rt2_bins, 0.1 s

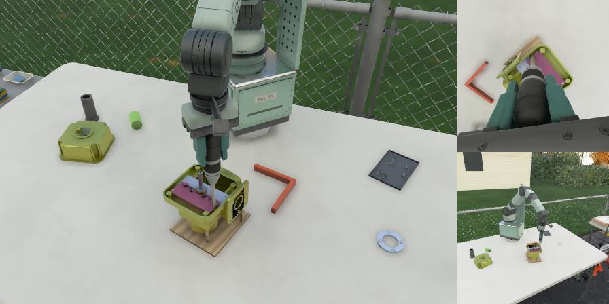R 290 425 287, 0 0 -100, 100 0 0, 36. Camera 514 995 810, -32 -69 -65, -91 42 0

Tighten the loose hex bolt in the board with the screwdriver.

0 128 128 127 128 128 128 255
